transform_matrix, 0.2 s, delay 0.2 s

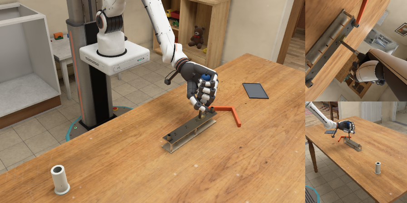R 801 -152 171, 63 -76 -17, 73 65 -23, 0, tips 49 92 145, 29 58 91, 8 55 93, -13 49 88, -29 46 85. Base. Camera 1249 -845 717, -59 59 -55, 70 72 1
matrix: -0.286 0.725 0.626 0.801 -0.019 0.649 -0.761 -0.152 -0.958 -0.230 -0.172 0.171; gripper: 0.000; thumb: 0.049 0.092 0.145; index: 0.029 0.058 0.091; middle: 0.008 0.055 0.093; ring: -0.013 0.049 0.088; little: -0.029 0.046 0.085
base: 0.000 0.000 0.000

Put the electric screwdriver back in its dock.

matrix: -0.290 0.725 0.625 0.800 -0.013 0.650 -0.760 -0.153 -0.957 -0.229 -0.180 0.178; thumb: 0.049 0.093 0.145; index: 0.029 0.066 0.084; middle: 0.007 0.065 0.083; ring: -0.015 0.057 0.076; little: -0.031 0.054 0.069
